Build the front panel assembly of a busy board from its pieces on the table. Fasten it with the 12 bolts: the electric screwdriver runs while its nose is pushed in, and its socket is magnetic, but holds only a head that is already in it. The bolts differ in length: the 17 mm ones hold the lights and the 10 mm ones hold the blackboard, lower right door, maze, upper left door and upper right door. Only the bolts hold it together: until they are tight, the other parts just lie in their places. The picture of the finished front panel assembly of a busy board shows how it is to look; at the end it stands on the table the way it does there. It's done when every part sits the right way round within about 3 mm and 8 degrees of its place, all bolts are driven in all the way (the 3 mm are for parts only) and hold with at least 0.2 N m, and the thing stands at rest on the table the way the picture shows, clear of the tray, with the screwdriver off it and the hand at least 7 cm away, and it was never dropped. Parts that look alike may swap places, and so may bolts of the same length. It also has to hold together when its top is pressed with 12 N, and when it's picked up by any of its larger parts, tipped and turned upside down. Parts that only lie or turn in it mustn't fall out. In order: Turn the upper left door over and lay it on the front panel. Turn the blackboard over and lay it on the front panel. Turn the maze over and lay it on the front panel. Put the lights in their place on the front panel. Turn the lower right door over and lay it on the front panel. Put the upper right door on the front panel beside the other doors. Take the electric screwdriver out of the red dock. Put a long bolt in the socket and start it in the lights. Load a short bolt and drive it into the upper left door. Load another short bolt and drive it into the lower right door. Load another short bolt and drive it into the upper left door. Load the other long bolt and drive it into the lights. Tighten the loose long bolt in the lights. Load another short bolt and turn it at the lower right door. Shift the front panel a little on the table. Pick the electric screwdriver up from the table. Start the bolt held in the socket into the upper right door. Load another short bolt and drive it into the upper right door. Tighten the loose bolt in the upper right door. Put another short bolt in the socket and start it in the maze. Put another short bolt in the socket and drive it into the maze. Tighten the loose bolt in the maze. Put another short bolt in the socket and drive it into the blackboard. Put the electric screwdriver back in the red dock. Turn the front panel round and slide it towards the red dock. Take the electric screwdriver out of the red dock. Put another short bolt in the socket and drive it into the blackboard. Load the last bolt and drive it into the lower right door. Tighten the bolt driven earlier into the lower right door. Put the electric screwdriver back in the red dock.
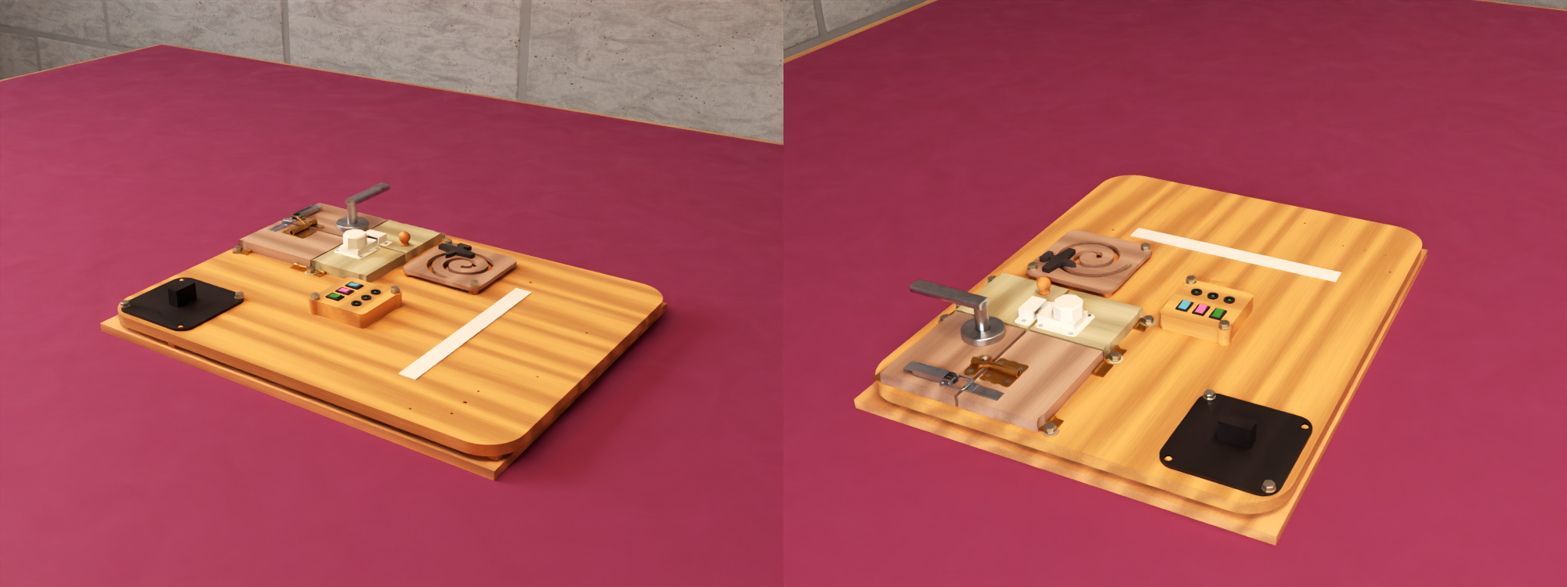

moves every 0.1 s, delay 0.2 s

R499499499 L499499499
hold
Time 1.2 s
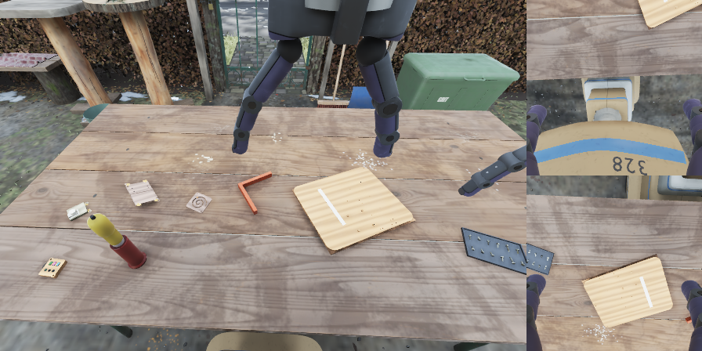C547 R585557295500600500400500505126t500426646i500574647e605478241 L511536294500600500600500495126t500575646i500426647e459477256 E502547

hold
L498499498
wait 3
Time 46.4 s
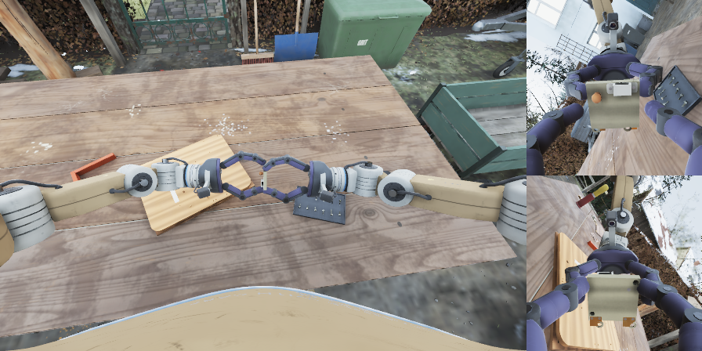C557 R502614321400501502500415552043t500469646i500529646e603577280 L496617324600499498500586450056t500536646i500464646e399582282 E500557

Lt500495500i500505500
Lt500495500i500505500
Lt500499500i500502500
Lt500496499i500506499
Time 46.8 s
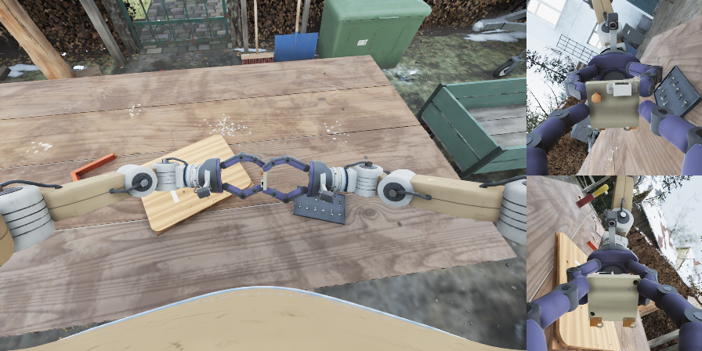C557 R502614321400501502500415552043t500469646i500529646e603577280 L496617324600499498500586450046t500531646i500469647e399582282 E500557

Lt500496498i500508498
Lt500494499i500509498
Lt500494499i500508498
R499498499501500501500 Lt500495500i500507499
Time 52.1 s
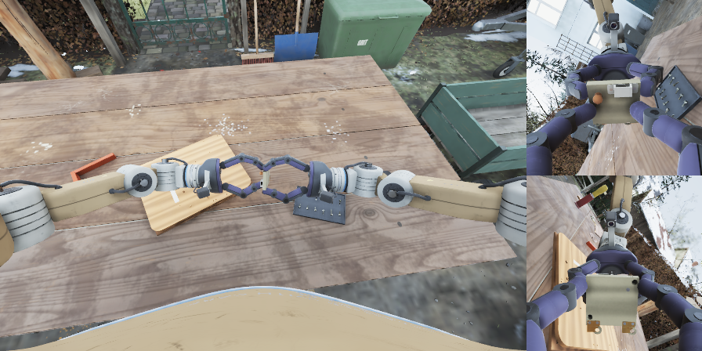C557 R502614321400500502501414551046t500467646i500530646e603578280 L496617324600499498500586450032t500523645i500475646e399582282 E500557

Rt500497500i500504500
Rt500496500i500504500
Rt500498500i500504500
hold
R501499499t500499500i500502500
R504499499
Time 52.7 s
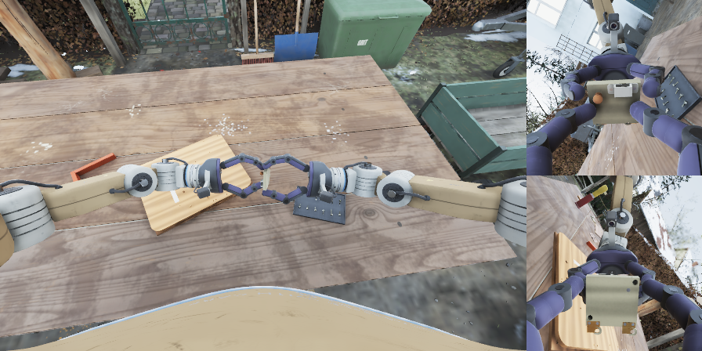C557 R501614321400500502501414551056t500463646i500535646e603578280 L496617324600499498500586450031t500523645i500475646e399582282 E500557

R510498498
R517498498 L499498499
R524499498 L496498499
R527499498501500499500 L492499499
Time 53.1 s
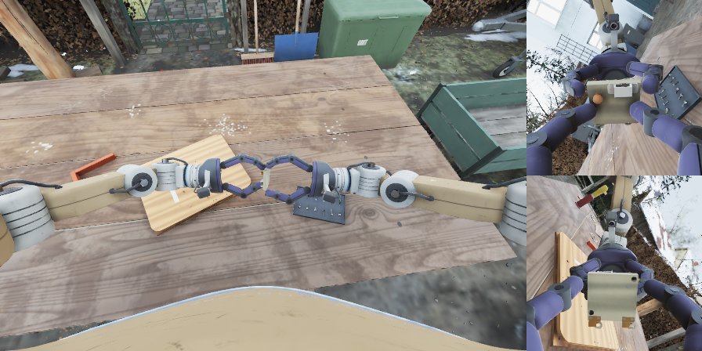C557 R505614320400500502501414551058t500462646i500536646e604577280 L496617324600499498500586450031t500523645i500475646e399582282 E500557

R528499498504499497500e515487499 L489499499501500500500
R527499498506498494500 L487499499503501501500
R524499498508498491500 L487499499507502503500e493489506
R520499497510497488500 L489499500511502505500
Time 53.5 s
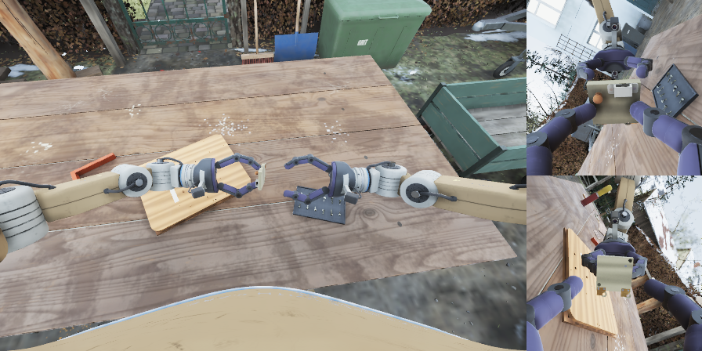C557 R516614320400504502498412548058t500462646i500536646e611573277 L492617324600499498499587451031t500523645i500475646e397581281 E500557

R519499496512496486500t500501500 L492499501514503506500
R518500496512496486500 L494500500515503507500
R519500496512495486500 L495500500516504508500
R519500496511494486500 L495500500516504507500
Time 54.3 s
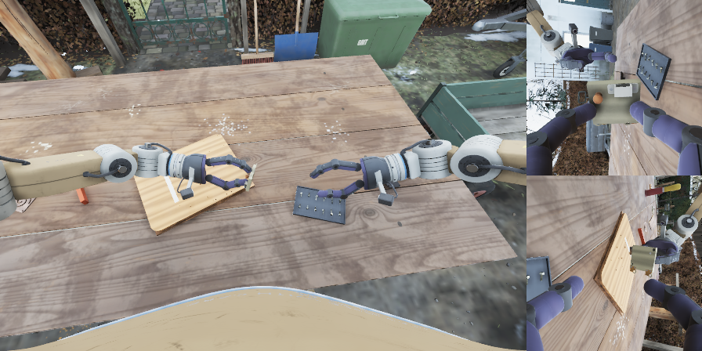C557 R533616318408539498461410518057t500463646i500536646e623552277 L487618325598518492481597488031t500523645i500475646e391569287 E500557

R518500496510492486500 L495499500516506507500
R518500496510492486500 L495499500515507507500
R517500497509491486500e498479505 L495499501516508506500
R517501497509491487500 L496499500516508506500e504484509
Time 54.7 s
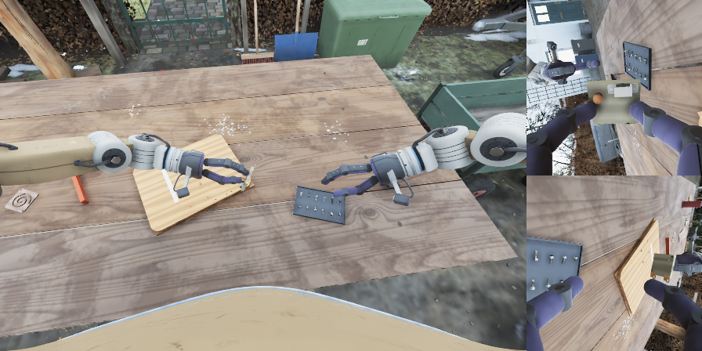C557 R542617316420560497441420497057t500463646i500536646e625543277 L484619325594531489470594517031t500523645i500475646e390563290 E500557

R517500497509491486500e498487502 L495500500515508507500
R516499496508490486500 L495498500515508506500
R517502495507490486500 L495502499514509506500
R517500497508490486500 L495500500515509506500
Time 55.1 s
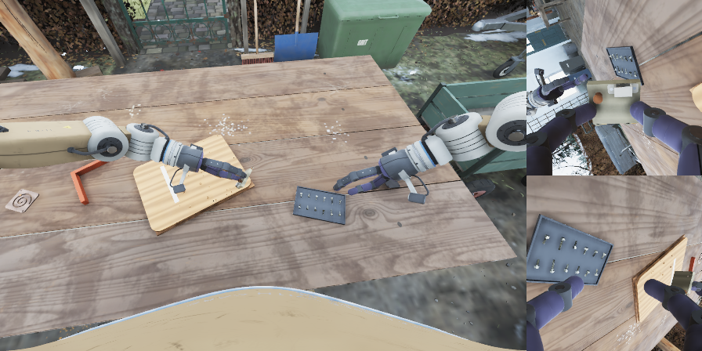C557 R550619315434575496427435478057t500463646i500536646e625535277 L482620326590543487466584542031t500523645i500475646e391556293 E500557

R516500496507490487500e496493504 L495499501514510506500
R517500496507489486500 L495499500514511506500e508484508
R517501496506489486500 L496500500514511506500
R517502495505488485500 L495502499514511506500
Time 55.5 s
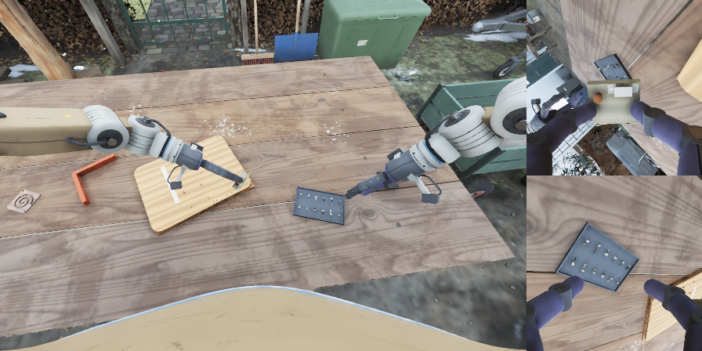C557 R557621314448585496422451462057t500463646i500536646e624532278 L480622326584551485467572561031t500523645i500475646e393550296 E500557

R516498497505488486500 L495497501514511506500
R517500496505489486500 L495499500513511506500
R518501496504489486500 L495500500513512506500
R517501496504488486500 L496500500512513505500
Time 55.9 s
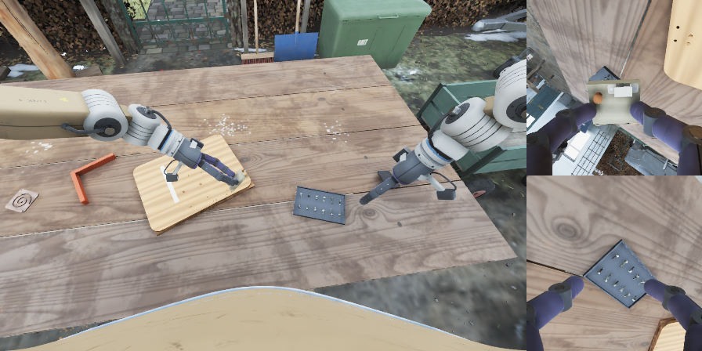C557 R566620313470595497422473443057t500463646i500536646e622528280 L478621327576563484474552581031t500523645i500475646e395543298 E500557

R516501496503488486500 L496500500512513505500e509493505
R515501496503489487500 L495500500512513506500
R512500497502491490500 L495500500511513506500e509494504
R508499498501494492500 L496499500511513505500
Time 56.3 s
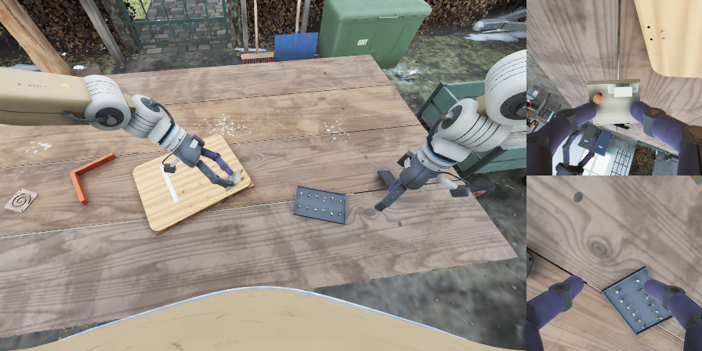C557 R574621311490599498430492429057t500463646i500536646e619524283 L476621327568571482488535593031t500523645i500475646e399537300 E500557

R505500498500497495500 L496500499511514505500
R501499499501498498500 L495499501511515505500e513492505
L496500500510515506500
L496500500509514506500e513496504
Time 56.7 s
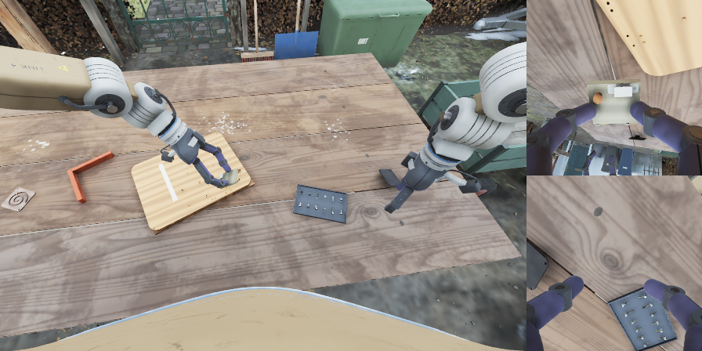C557 R578620311500600500435499424057t500463646i500536646e616521284 L474620328558579482506518598031t500523645i500475646e402531301 E500557

L495502499509515506500
L495500500509516505500e512497503
L496499500508516505500
L495500500508515505500
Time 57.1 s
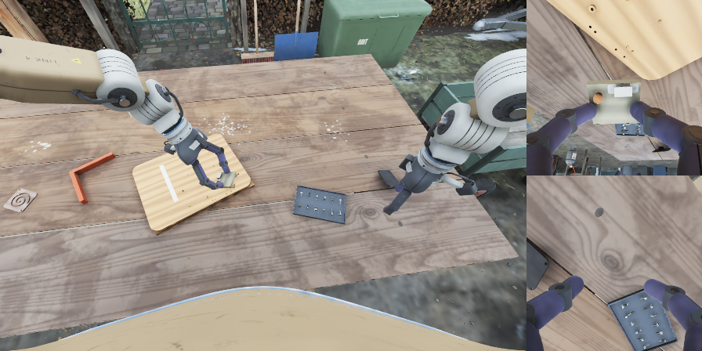C557 R578621311500600500436500423057t500463646i500536646e616522285 L472622328548586482527506596031t500523645i500475646e406530303 E500557

R500498499 L495499500508516505500e514497504
Re498500503 L495500499507516506500
L496501499507516506500
L496502500506516505500e516499503
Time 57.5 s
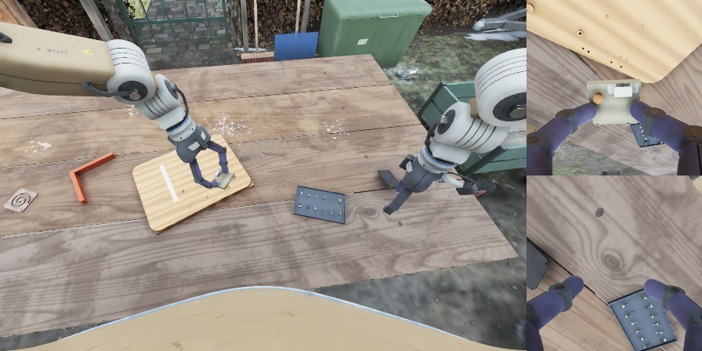C557 R578622311500600500436500423057t500463646i500536646e616523285 L470624329537591482549497587031t500523645i500475646e411529304 E500557

L495500500506517505500e515501503
Re498502502 L495501499505517505500
L495500499505516505500
L496501499504515505500
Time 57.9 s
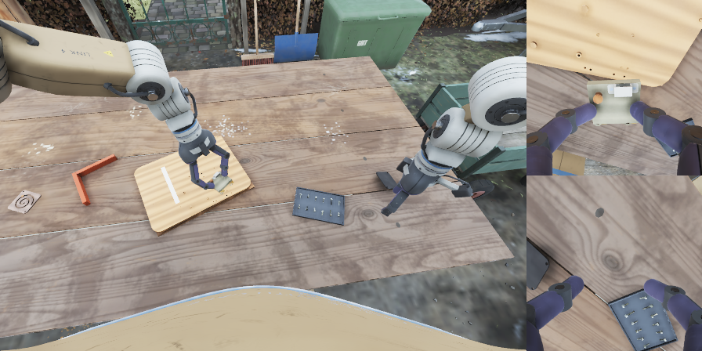C557 R578625311500600500436500423057t500463646i500536646e616525286 L468627329526595483569495572031t500523645i500475646e417530305 E500557

L497498500504513505500e513500501
L497500499502509503500
L497499499501505502500
L498498499501502501500
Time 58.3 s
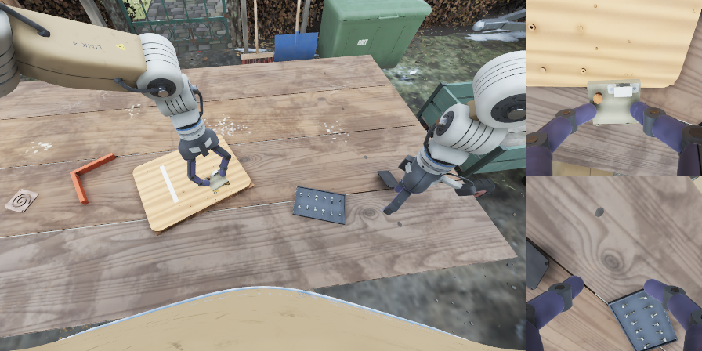C557 R578621311500600500436500423057t500463646i500536646e616523285 L466625329515597484583496556031t500523645i500475646e422525305 E500557

L499499498
hold
hold
hold
hold
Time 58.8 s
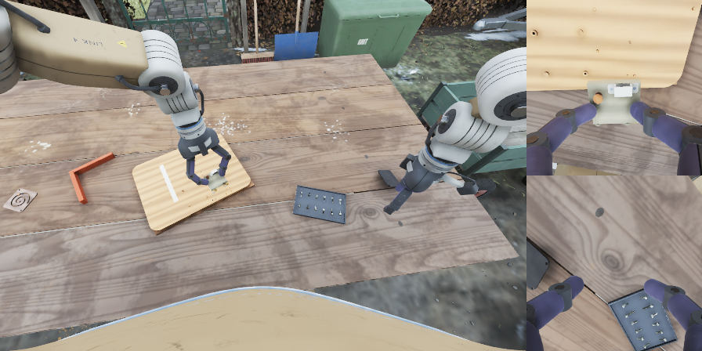C557 R578621311500600500436500423057t500463646i500536646e616523285 L466624329514598484584497553031t500523645i500475646e423525305 E500557

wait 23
L499499499
L499501499
L499505500500501501500
L498510502501502502500
L498515503501502503500e512517502
L498517503501502503500
L498518503501502503500
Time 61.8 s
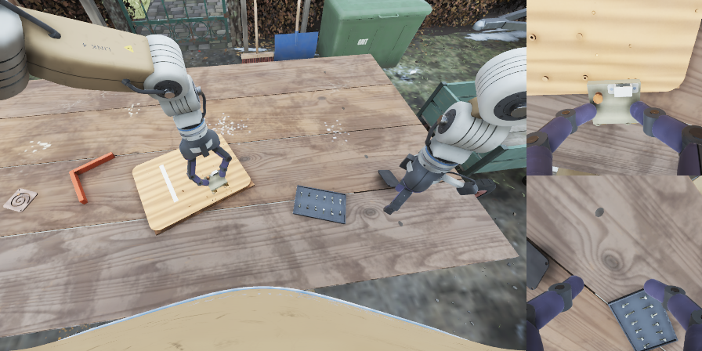C557 R578621311500600500436500423057t500463646i500536646e616523285 L465627330512598484585498552031t500523645i500475646e425527306 E500557

L498515502e510518501
L498512500
L498509499501500501500
L499506498
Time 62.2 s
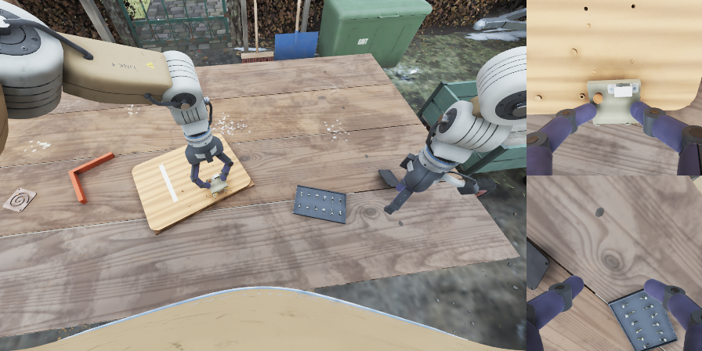C557 R578621311500600500436500423057t500463646i500536646e616523284 L465635332508598485587501550031t500523645i500475646e429535306 E500557

hold
hold
hold
hold
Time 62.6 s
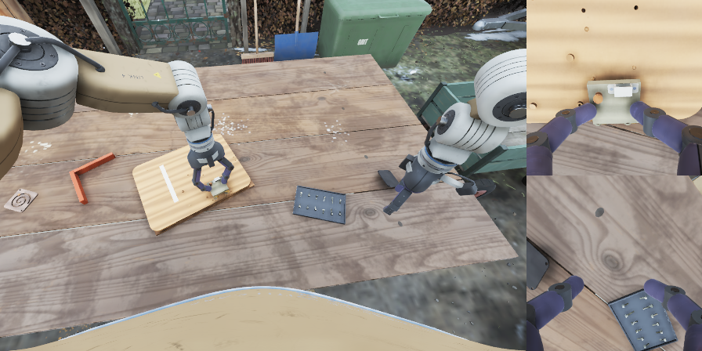C557 R578621311500600500436500423057t500463646i500536646e616523285 L465638332507599485587501550031t500523645i500475646e430538306 E500557

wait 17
L498500498500500499500
L498501499
L498502499
L499502498
L499502498
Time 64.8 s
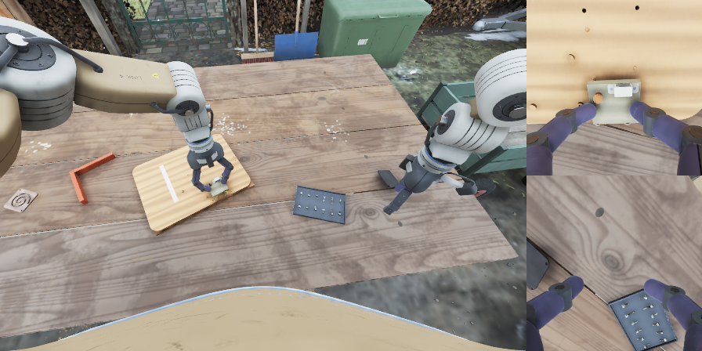C557 R578621311500600500436500423057t500463646i500536646e616523285 L465639332508599485587501550031t500523645i500475646e429538306 E500557

L499502499
L499501500
L499501499
hold
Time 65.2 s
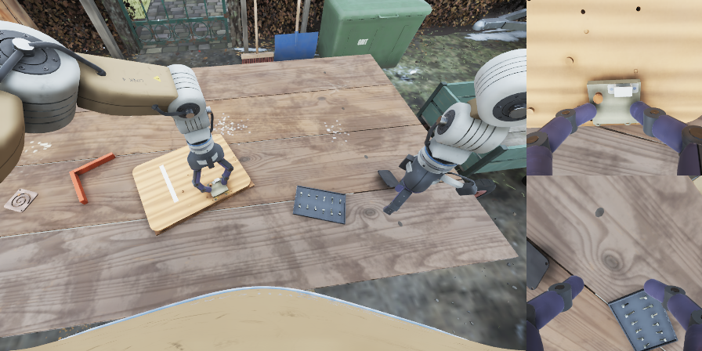C557 R578621311500600500436500423057t500463646i500536646e616523285 L464640332508599485587501550031t500523645i500475646e430539306 E500557

L499498499
L499498498
hold
hold
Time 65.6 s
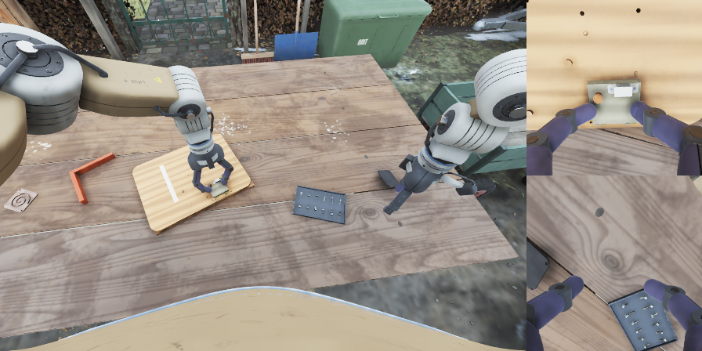C557 R578621311500600500436500423057t500463646i500536646e616523285 L464640332508599485587501550031t500523645i500475646e430539306 E500557

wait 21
Lt500481492i500531486
Lt500487495i500523491
Lt500497499i500508498
Lt500503501i500499500
Lt500504502i500498501
L499498499t500505502i500497501
L499497499t500502501
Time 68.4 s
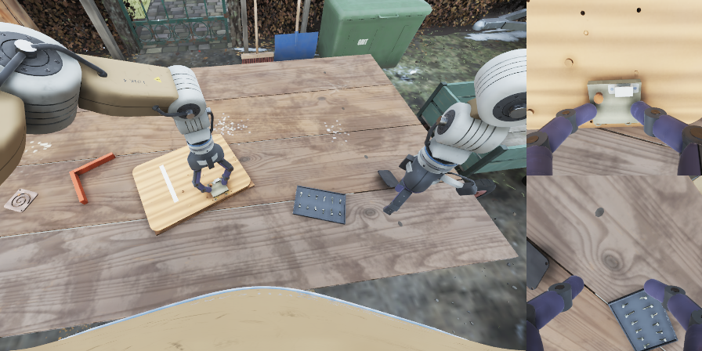C557 R578621311500600500436500423057t500463646i500536646e616523285 L464640332508599485587501550032t500524645i500476646e430539306 E500557

L499495499t500501500i500499500e502504500
L499493499t500506499i500494500
L499489498
L499485498
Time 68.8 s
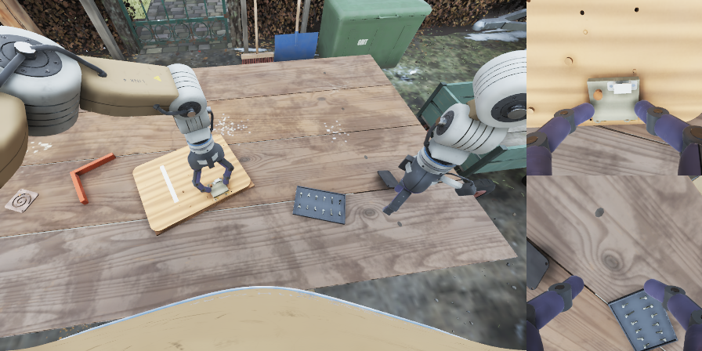C557 R578622311500600500436500423057t500463646i500536646e616524285 L465640332508599485587501550038t500528647i500473647e430540306 E500557

L499479499t500501500
L499477499
L499484499
hold
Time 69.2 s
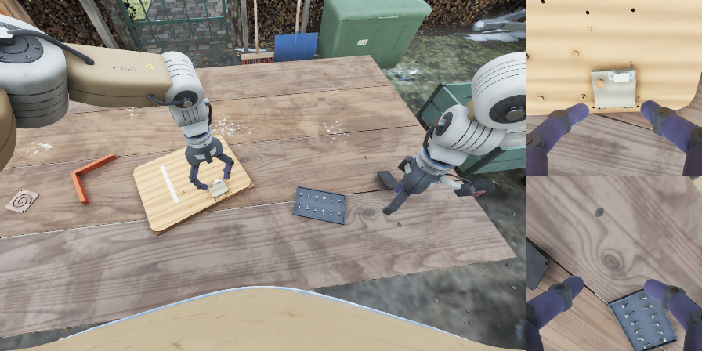C557 R578623311500600500436500423057t500463646i500536646e616524285 L464633332508599485587501550049t500533646i500468647e428537306 E500557

hold
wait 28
Rt500498500i500502500 L499498498
R503500504500502500500 L498493498
R509501510500504500500t500495500i500505500 L497488498500498500500
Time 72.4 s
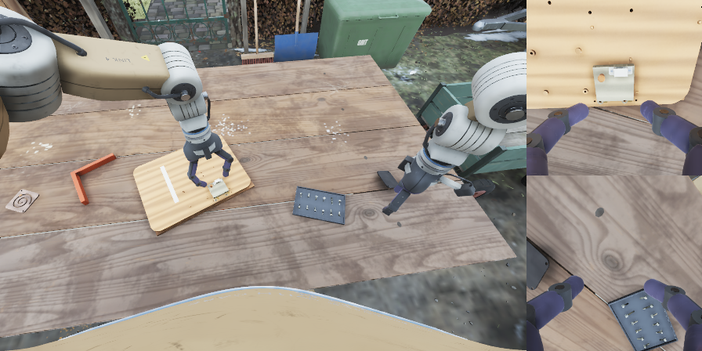C557 R578623311500600500436500423057t500463646i500536646e616524285 L465631332508599485587501550049t500533646i500468647e427534306 E500557

R517503518500508500500i500505500 L491484495500492501500
R525505525500511500500t500496500i500505500 L484482492500484503500
R530506531501513499500t500494500i500507500 L474486488500474504500
R532506534501514499500t500496500i500504500e495513506 L467492484500466505500
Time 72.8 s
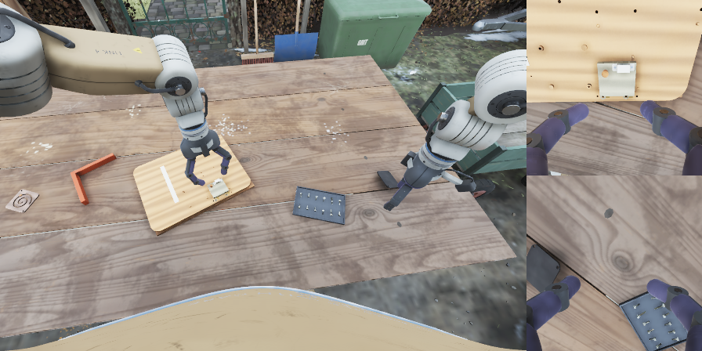C557 R581623314499600500432499426064t500459646i500539646e617525285 L464628332508599485585501552049t500533646i500468647e424531306 E500557

R531506534501514499500t500493500i500507500 L462495482500461506500
R527506530501513499500t500496500i500504500 L461497483500460506500
R521504523501510499500t500495500i500506500 L461497482501459505500e462500486
R514502515501507499500t500497500 L461498482501459505500
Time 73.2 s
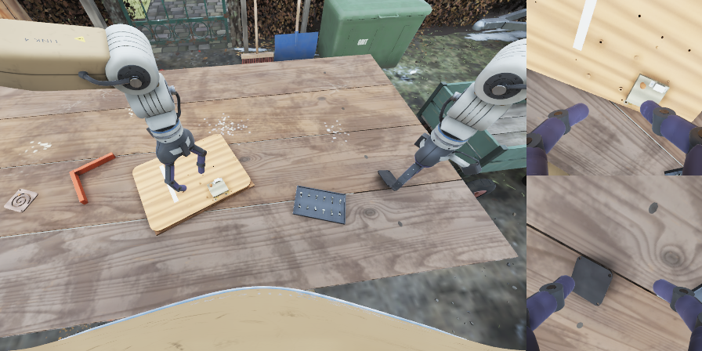C557 R596626330499600499418499443077t500453646i500546646e615528286 L450622326506599490550506587049t500533646i500468647e407529303 E500557

R507500507 L462498482501458504500
L461498481502458504500e469496481
Re497502502 L464497483502461503500
L469498485502466503500
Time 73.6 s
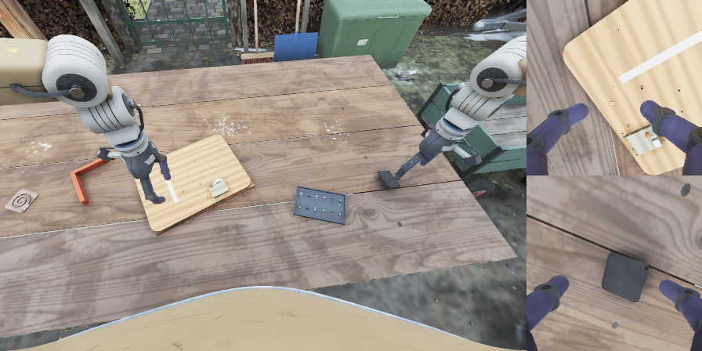C557 R603629337500600500412500453087t500448646i500552646e612532290 L433622319504600495489505599049t500533646i500468647e390531296 E500557

L476500487501474502500
L483498492501482501500
L492499496500491501500
hold
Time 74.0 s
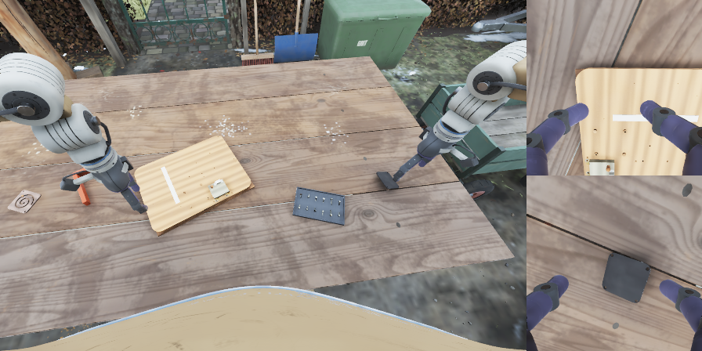C557 R603631338500600500412500452087t500448646i500552646e612534290 L420624314501600500443500582049t500533646i500468647e379532287 E500557

hold
hold
hold
hold
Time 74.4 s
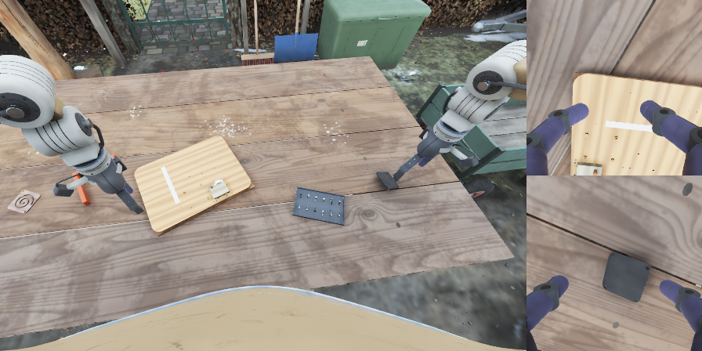C557 R603631338500600500412500452087t500448646i500552646e612534290 L418624313500600500436500577049t500533646i500468647e377532286 E500557

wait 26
R499499499t500503500i500498500
R496500499500501497500t500502500
R493501499500502493500t500506500i500494500
R488503498500503488500t500504500i500494500
R485504497501505484500t500510500i500488500
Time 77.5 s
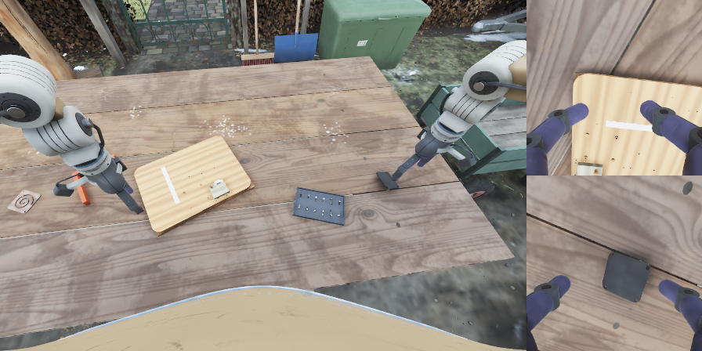C557 R603631338502600500412502453085t500450646i500551646e611534291 L418624313500600500436500577049t500533646i500468647e377532286 E500557

R481505497503505480500t500508500i500489500
R479507496504505479500t500507500i500488500
R479508496506505478500t500508500i500488500
R480508497508504479500t500511500i500488500
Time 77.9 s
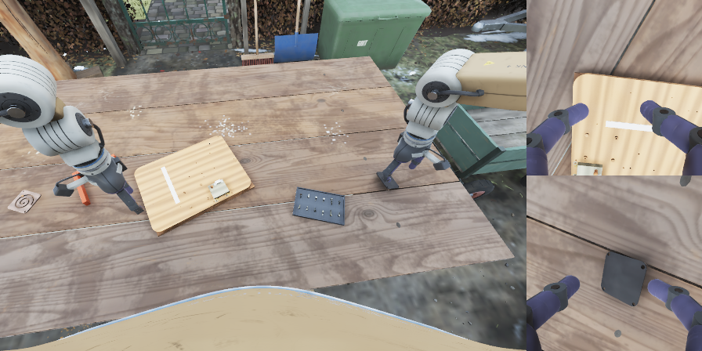C557 R597633337524597501412523459065t500459646i500540646e601535297 L418624313500600500436500577049t500533646i500468647e377532286 E500557

R480507497510502479500t500512500i500488500
R481508497512501480500t500512500i500488500e443522506
R485509497512501484500t500512500i500489500
R489510498511500487500t500512500i500494500
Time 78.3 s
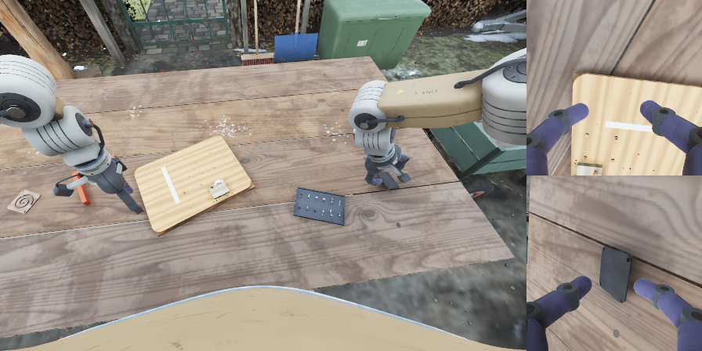C557 R589637337554584509422553468040t500470646i500527646e581543303 L418624313500600500436500577049t500533646i500468647e378532286 E500557

R497512499507500491500t500508497i500488496
R503512500504499495500t500518492i500472487 L501498499
R505509501502499498500t500526486i500461476
R504506501t500520490i500471483
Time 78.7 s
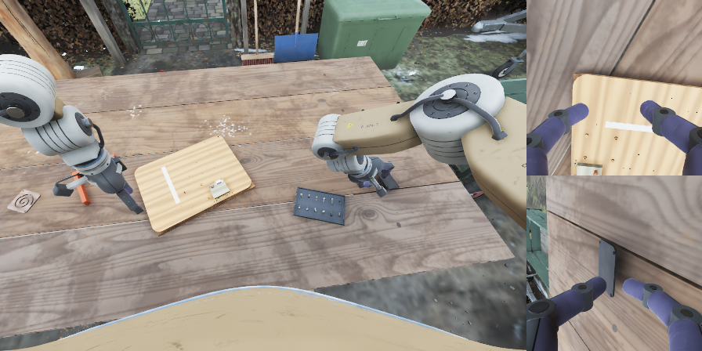C557 R585642337570569520435572478011t500486644i500513645e564552303 L418624313500600500436500577049t500533646i500468647e378532286 E500557

R503502500t500515493i500480489
Rt500511495i500485493
Rt500494504i500512506
hold
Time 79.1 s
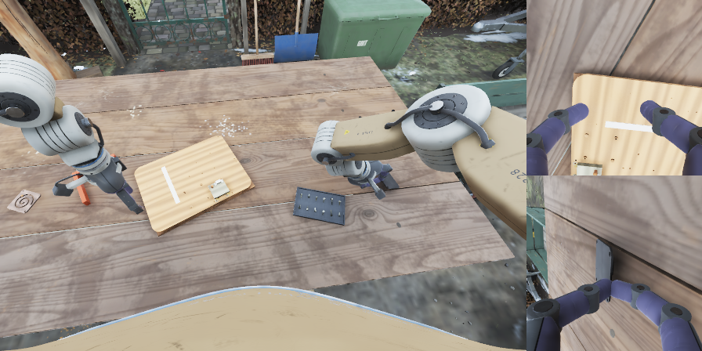C557 R587644338570568521436573478000t500492642i500502641e563556302 L418624313500600500436500577049t500533646i500468647e378532286 E500557

hold
hold
hold
hold
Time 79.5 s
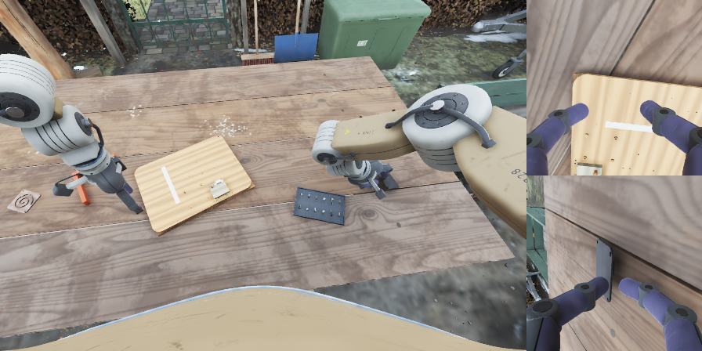C557 R587644338570568521436573478009t500487646i500512646e563556302 L418624313500600500436500577049t500533646i500468647e378532286 E500557

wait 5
R502499498
R504500499500500502500
R506501499501499503500
R508502500
R509502500
R509502501500500501500
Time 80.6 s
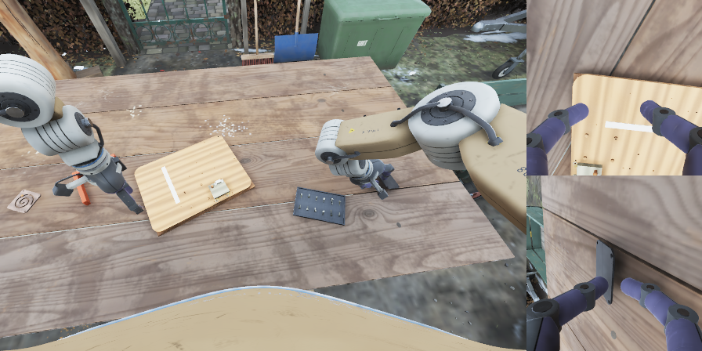C557 R588644338569569522434572478011t500486646i500514647e566555302 L418624313500600500436500577049t500533646i500468647e378532286 E500557

R507501501
hold
hold
Rt500505500i500495500
